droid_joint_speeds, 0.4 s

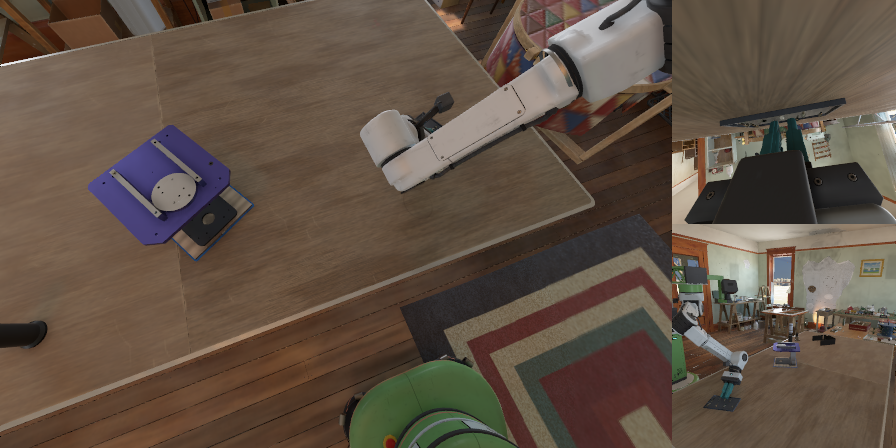R joints 43 91 -140 115 42 -96 -19, 805 -182 27, 27 -77 -58, 94 33 0, 12. Torso joints 364. Base. Head -20 68. Camera 495 176 500, 34 -13 -93, -34 -94 0

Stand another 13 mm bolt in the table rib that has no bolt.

[0.00, -0.04, -0.03, -0.04, -0.03, 0.02, 0.01, 0.87, 0.000, 0.000, 0.000, 0.000, 0.00, 0.00]
